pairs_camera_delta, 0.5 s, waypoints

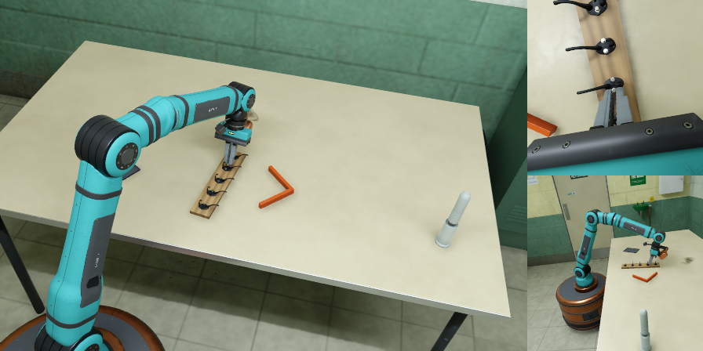R -116 -52 1690, -18 88 44, -94 -29 20, 6. Base. Camera 1199, 5 -71 -71

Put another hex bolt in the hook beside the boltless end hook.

position x=+0 y=+4 z=+4 rotation rx=+0.1 ry=-0.8 rz=-0.1 grip=+1
